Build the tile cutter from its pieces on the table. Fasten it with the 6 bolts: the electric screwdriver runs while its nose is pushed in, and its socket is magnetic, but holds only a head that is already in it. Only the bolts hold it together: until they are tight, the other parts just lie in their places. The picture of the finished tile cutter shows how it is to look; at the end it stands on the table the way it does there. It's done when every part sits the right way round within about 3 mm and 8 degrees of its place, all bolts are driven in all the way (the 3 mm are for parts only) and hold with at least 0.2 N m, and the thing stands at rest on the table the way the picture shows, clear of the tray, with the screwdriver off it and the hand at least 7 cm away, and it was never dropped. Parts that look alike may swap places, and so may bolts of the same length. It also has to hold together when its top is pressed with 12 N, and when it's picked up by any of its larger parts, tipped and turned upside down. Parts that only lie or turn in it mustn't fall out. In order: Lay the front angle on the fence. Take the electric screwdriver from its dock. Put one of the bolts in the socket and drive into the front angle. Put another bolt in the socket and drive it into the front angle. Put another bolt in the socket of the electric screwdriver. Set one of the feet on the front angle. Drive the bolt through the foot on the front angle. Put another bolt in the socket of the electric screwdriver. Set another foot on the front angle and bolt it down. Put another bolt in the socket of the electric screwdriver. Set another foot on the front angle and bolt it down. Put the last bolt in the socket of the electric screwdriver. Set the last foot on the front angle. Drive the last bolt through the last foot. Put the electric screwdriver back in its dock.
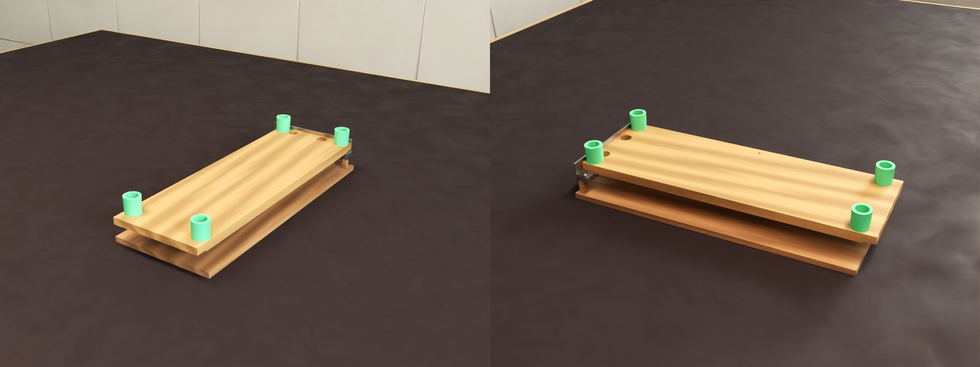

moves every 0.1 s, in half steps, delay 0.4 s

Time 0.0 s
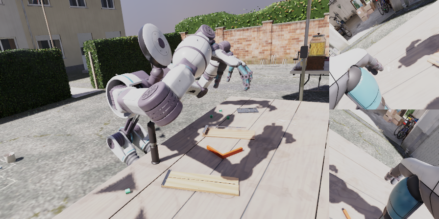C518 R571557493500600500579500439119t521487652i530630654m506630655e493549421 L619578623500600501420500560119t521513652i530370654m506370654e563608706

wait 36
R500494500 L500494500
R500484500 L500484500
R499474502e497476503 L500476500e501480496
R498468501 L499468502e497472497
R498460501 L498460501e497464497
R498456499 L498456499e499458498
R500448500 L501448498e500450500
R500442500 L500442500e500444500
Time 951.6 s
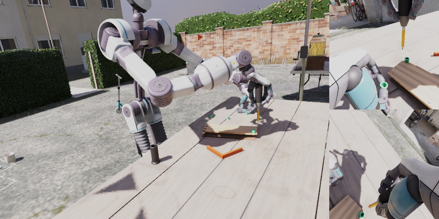C518 R618591533490599499598510486024t523536653i534578653m509582653e490559505 L618624572465590474435497576003t524458632i527425635m509445581e576560713

L506530479492500506500
L501524496498498501500
hold
hold
Lt501498500
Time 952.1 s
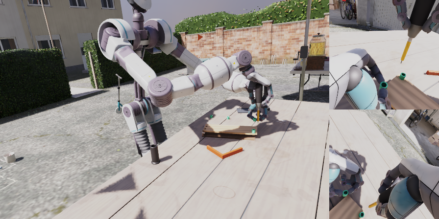C518 R619592533490599499598510486024t523536653i534578653m509582653e490559505 L623629555447576462439497579003t524458632i527425635m509445581e576571693

Ri497490497
hold
L500500500
Ri498489496 Lt500497499
hold
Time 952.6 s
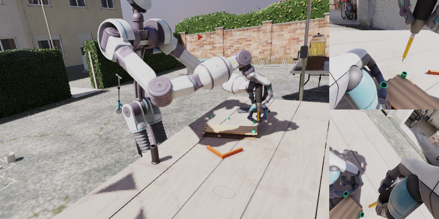C518 R618591533490599499598510486024t523536653i534578653m509582653e490558505 L623632555447576461438498579003t524458633i527425635m509445581e575572691

hold
Rt502525492
hold
hold
hold
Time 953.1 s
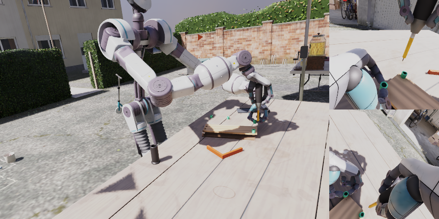C518 R618591533490599499598510486024t523536653i533579653m509582653e490559505 L623632555448576461438498579003t524458633i527425635m509445581e575572691

Rt501525492
hold
hold
hold
hold
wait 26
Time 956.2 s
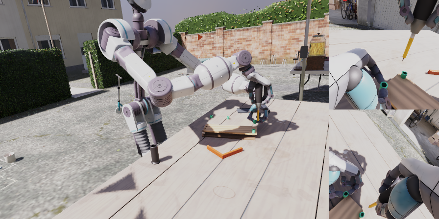C518 R618591533490599499598510486024t524536653i533579653m509582653e490559505 L623632555448576461438498579003t524458633i527425635m509445581e575572691

hold
L495504495
L489512487
Ri498490497 L487516486i500503500
L491516489
L495514495
L497512497t500497499
L500508500t500498499i500501499
Lt500501500i500500499
Li500499500
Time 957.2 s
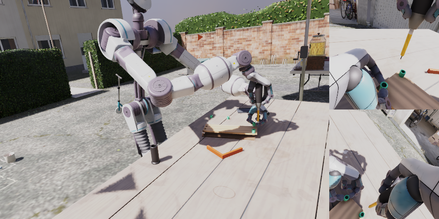C518 R618591533490599499598510486024t524536653i533579653m509582653e490559505 L621635552447576461438498579003t524458633i526425636m509445581e574574689

Lt500501500i500499500
Lt500501500i500498500
Rm499486494 Lt500502500i499497500
Lt500505500i499496500
Lt500504500m500501504
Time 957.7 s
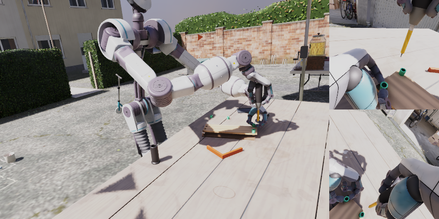C518 R618591533490599499598510486024t524536653i533579653m509582653e490559505 L620637552448576461438498579004t524459633i526424635m509445581e573575688

Li500498500m500501507
Lm500501509
Rt500525492 Lm500500507
Lm500500505
hold
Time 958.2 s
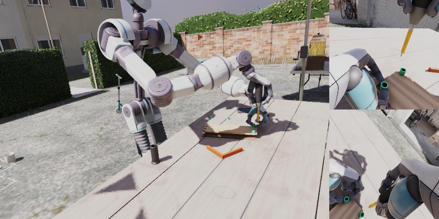C518 R618591533490599499598510486024t524536653i533579653m508582653e490559505 L620637552448576461438498579010t524463633i526420636m509445581e573575688

Lm500500502
hold
hold
hold
hold
hold
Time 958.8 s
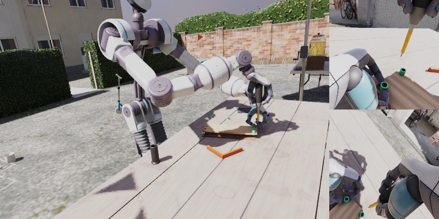C518 R618591533490599499598510486024t523536653i533579653m507582653e490559505 L620637552448576461438498579011t524464633i526419636m509446593e573575688

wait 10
Rt500525492
hold
hold
hold
hold
hold
hold
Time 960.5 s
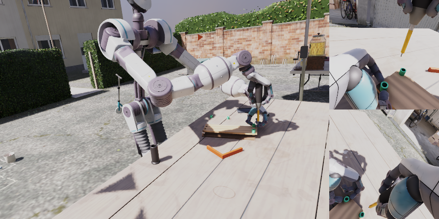C518 R618591533490599499598510486024t523536653i533579653m507582653e490559505 L620637552448576461438498579011t524464633i526419636m509446593e573575688

hold
hold
hold
hold
hold
hold
hold
Rt500525492
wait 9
R500496506 L503488503
R502494515 L507470506i500501500
R504494522 L501462511503490497500t500497500i500504500
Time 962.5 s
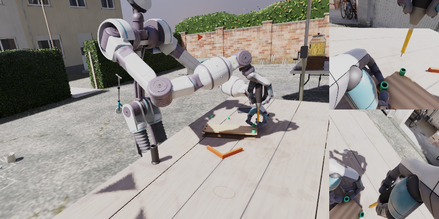C518 R618591533490599499598510486024t523536653i533579653m507582653e490559505 L620637552448576461438498579011t524464633i526419636m509446593e573575688

R506494524 L481466516506478493500t500499500i500502499m500500499
R504496530 L462474519508470492500t500497499i500503498m500500496
R504496538 L456476517508468492500t500497499i500503498
R505496543 L453482512508466492500t500498499i500502499m500500496
R506496545 L455486513511466491500i500501500m500500496
R507498541 L456492511513464491500t500499500i500501500m500500496
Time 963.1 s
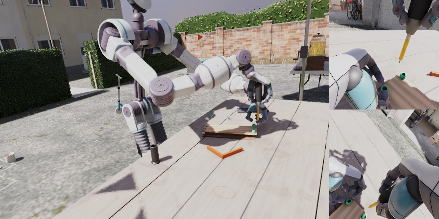C518 R619591537489599499598510486024t523536653i533579653m507582653e492559506 L620630554453578459432497574008t524462633i526422635m509446593e574571695

R506508531 L458498511512462493500t500499500m500500496
R504518524 L455506513512462493500t500498500i500502500m500500496
R504522522 L453510512514464494500
R504518518 L456518509514466494500t500498500i500502500m500499497
R502516509 L463530506514470495500t500498500
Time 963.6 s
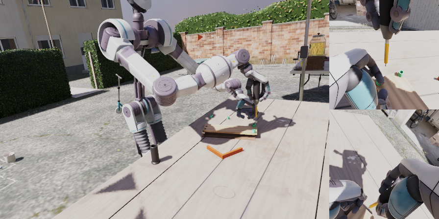C518 R621591548490599499598510486024t523536653i533579653m507582653e496560511 L609626558473585455413498549004t524460632i527424634m509446586e564577706

R501516502 L472538503511478497500
R501516498 L486538498t500498500i500501500e478522482
R500512500 L497530497i500502500
Rt499525492 L501518498
Rm501487495 L501502498500498500500t500499500
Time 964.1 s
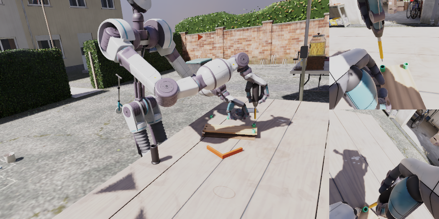C518 R622596553489599499598510486024t523536653i533579653m507582653e497563515 L599630561492591458402499518001t524458632i527427634m509445581e546591701

Lt500498500i500501500
Rt500525492 L498502501500500500500i500501500
Li500502500
Lt500498500
hold
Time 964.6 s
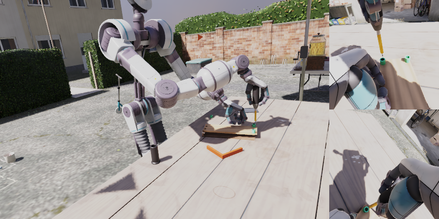C518 R623599552490599499599510486024t522536653i533579653m508582653e496564515 L598635561495592460401500513000t524456632i527429634m509445581e543594699

Li500501500
Rt501525492 Lt500499499i500502500
Lt500499499
Lt500498500
Li500501500
hold
Lt500499500i500501500
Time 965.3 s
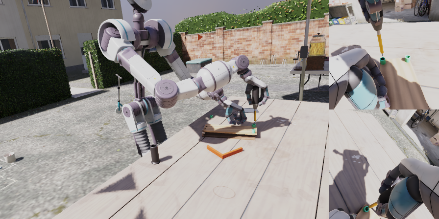C518 R622599552490599499598510486024t522536653i533579653m508582653e496564515 L598636561495592460401500513000t524452632i528432634m509445581e543594699

Lt500499500i500502500
hold
Lt500498500
hold
Li500502499
Lt500498499
hold
Rt502525492
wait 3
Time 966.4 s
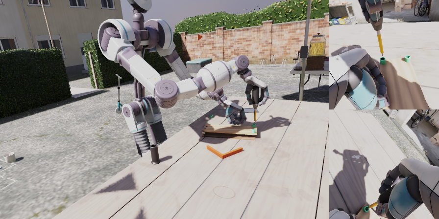C518 R622599552490599499598510486024t522536653i533579653m508582653e496564515 L598636561495592460401500513000t524450632i528433634m509445581e543594699

hold
hold
hold
hold
hold
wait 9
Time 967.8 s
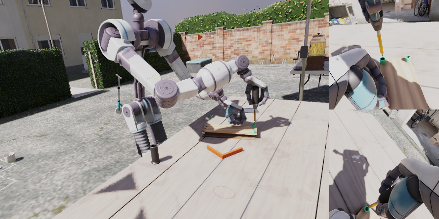C518 R622599552490599499598510486024t523535653i533579653m509582653e496564515 L598636561495592460401500513000t524450632i528433634m509445581e543594699

hold
hold
Rm500486494
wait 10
Rt502526492
hold
hold
hold
hold
hold
hold
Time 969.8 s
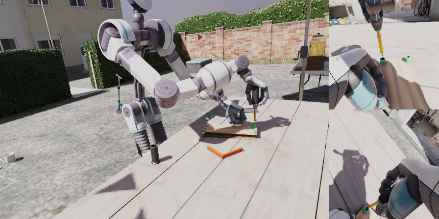C518 R622599552490599499598510486024t523536653i533579653m509582653e496564515 L598636561495592460401500513000t524450632i528433634m509445581e543594699

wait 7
R495504503
R490510506
R493514504
R498512501
R500510500
R500510500
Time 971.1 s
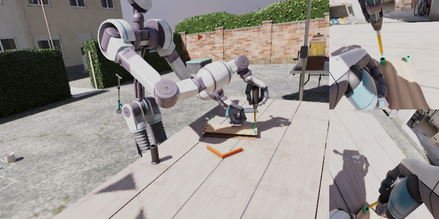C518 R622600553490599499598510486024t523536653i533579653m509582653e496564515 L598636561495592460401500513000t524450632i528433634m509445581e543594699

R500506500e499498496
R500504500
hold
hold
hold
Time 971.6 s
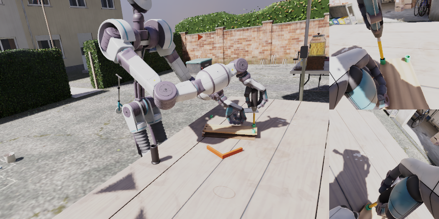C518 R621604553489599499598510486024t523536653i533579653m509582653e495566516 L598636561494592460401500513000t524450632i528433634m509445581e543594699

hold
hold
hold
hold
hold
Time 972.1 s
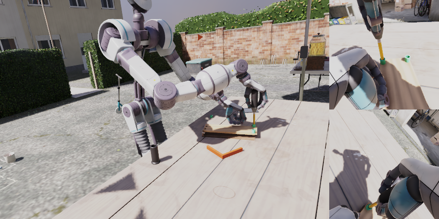C518 R621604553490599499598510486024t523536653i533579653m509582653e495566515 L598636561495592460401500513000t524450632i528433634m509445581e543594699

hold
hold
hold
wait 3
Ri499490497
hold
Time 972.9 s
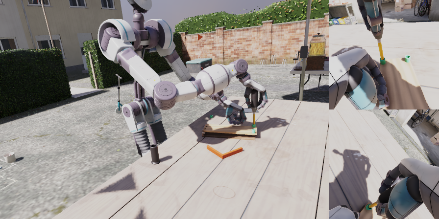C518 R621604553490599499598510486024t523536653i533579653m509582653e494566515 L598636561495592460401500513000t524450632i528433634m509445581e543594699

hold
Rm499486494
hold
hold
hold
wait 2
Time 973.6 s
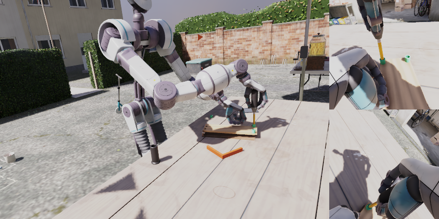C518 R621604553490599499598510486024t523536653i534579653m509582653e494566515 L598636561495592460401500513000t524450632i528433634m509445581e543594699

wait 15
R500500500
R500504500
R499506502i498490497
R499508502
R500508500
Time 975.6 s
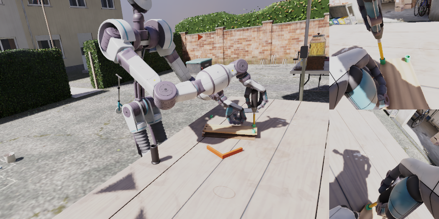C518 R621604553490599499598510486024t523536653i534579653m508582653e494566515 L598636561495592460401500513000t524450632i528433634m509445581e543594699

R498508499
R498510499
hold
hold
hold
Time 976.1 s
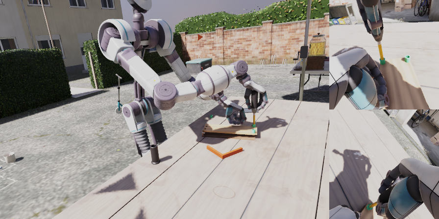C518 R621606553490599499598510486024t523536653i534579653m508582653e494567516 L598635561495592460401500513000t524450632i528433634m509445581e543594699

R499506498
hold
hold
R501508498
hold
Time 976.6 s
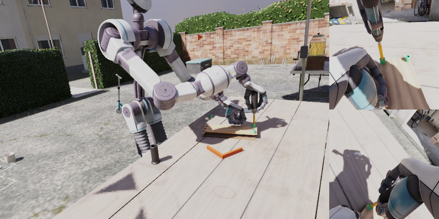C518 R621607553490599499599510486024t523536653i534579653m508582653e494567516 L598636561494592460401500513000t524450632i528433634m509445581e543594699

R500506500
hold
R500506500
R499508502
R498506501
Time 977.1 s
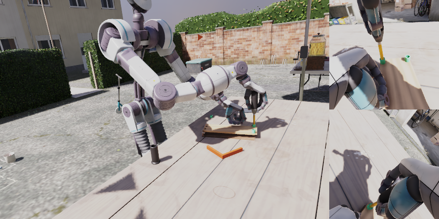C518 R621607553490599499599510486024t523536653i534579653m508582653e494567516 L598636561495592460401500513000t524450632i528433634m509445581e543594699

R496506499
hold
R499508498
hold
R499508498
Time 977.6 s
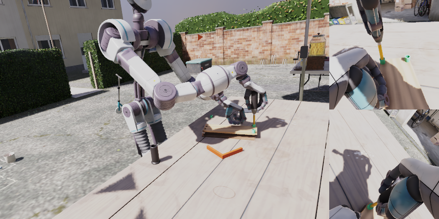C518 R621607554490599499599510486024t523536653i534579653m508582653e494567516 L598636561495592460401500513000t524450632i528433634m509445581e543594699

R501508498
hold
Rm501487495
hold
hold
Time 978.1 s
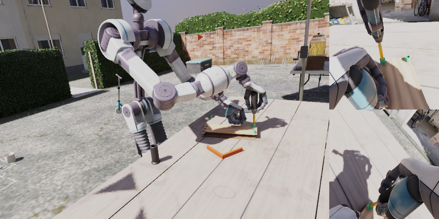C518 R621607553490599499599510486024t523536653i534579653m508582653e494567516 L598636561495592460401500513000t524450632i528433634m509445581e543594699

Rt501526491
Re485576591
hold
hold
hold
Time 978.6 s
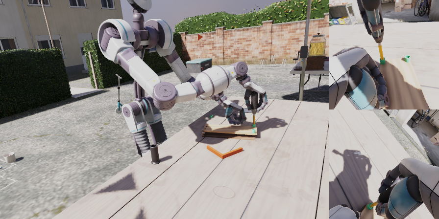C518 R621607553490599499599510486024t523536653i534579653m509582653e494567516 L598636561495592460401500513000t524450632i528433634m509445581e543594699

hold
hold
hold
hold
hold
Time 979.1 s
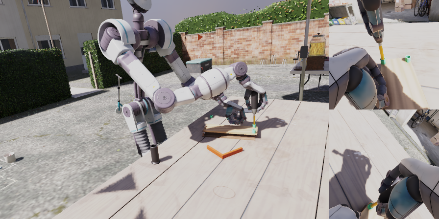C518 R621607553490599499599510486024t523536653i534579653m509583653e492576527 L598635561495592460401500513000t524450632i528433634m509445581e543594699

Rt502525492
hold
hold
Rm499486495
hold
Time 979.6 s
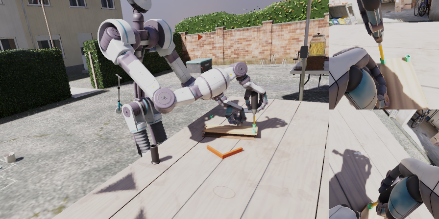C518 R621608553490599499599510486024t523536653i534579653m509583653e492577527 L598635561495592460401500513000t524450632i528433634m509445581e543594699

hold
hold
hold
Rt503525492
hold
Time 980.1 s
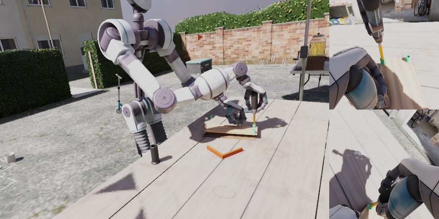C518 R621608553490599499599510486024t523536653i534579653m508583653e492577527 L598635561495592460401500513000t524450632i528433634m509445581e543594699

hold
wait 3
R498510499
R498514499
R498516499
R498514499
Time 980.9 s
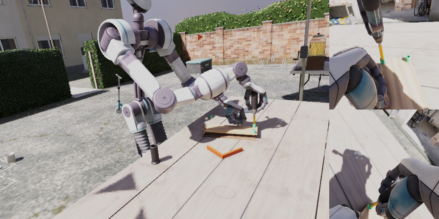C518 R621608553490600499599510486024t524536653i534579653m508583653e492577527 L598635561495592460401500513000t524450632i528433634m509445581e543594699

R498516499t502526491
hold
R498518499
hold
R498520499
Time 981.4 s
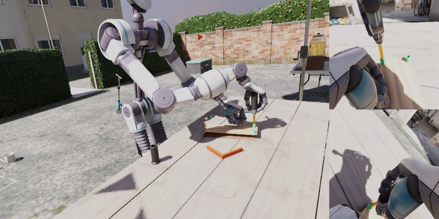C518 R621608553490600499599509486024t524536653i534579653m508582653e492577527 L598635561495592460401500513000t524450632i528433634m509445581e543594699

hold
hold
Rt501527490i498491497m500488496
Rt506528491i498493498
hold
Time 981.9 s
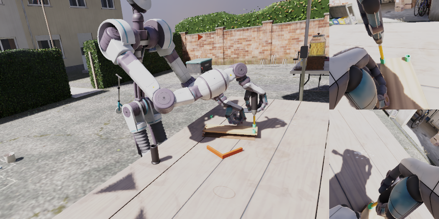C518 R621609553491600499599509486024t523536653i534579653m508582653e492577527 L597636561495592460401500513000t524450632i528433634m509445581e543594699

hold
R499518498499500502500
hold
Re494528538
hold
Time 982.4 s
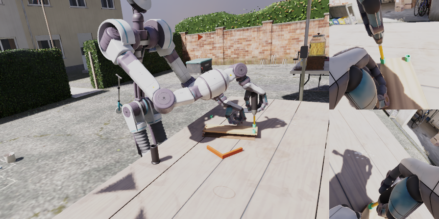C518 R621609553491600499599509486024t521536652i533578653m508583652e492577527 L597636561495592460401500513000t524450632i528433634m509445581e543594699

Rt502527491m500488497
hold
Ri499491497
hold
R498520499
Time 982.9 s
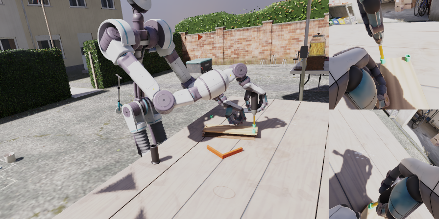C518 R621609553490600499599509487024t522536653i533579653m508583653e492580532 L597636561495592460401500513000t524450632i528433634m509445581e543594699

hold
hold
hold
hold
hold
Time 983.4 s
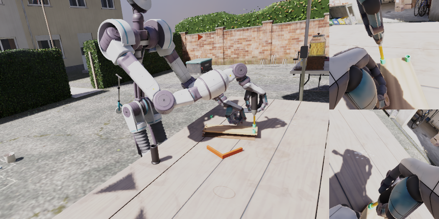C518 R621609553491600499599509487024t522536653i534578653m508583653e492580532 L597635561495592460401500513000t524450632i528433634m509445581e543594699

hold
hold
hold
hold
hold
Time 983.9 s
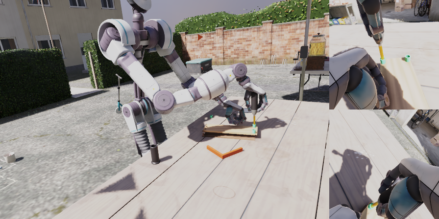C518 R621609553491600498599509487024t522536653i534578653m508583653e492580532 L597635561495592460401500513000t524450632i528433634m509445581e543594699

hold
hold
hold
hold
Rm500488496
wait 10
